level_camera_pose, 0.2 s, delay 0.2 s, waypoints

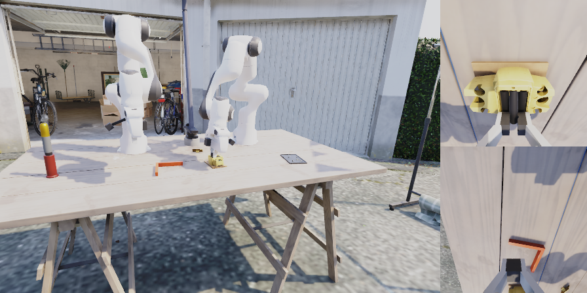R -355 279 1038, 0 100 -1, -42 0 91, 0. L -25 390 1217, -12 99 -5, 43 0 -90, 9. Camera 448, 1 28 96, 100 -2 0
R411570509500600499458500591000 L494597554488599495543500410009

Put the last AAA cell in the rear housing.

R411570509501600500458500591000 L494597554489599495543500410012
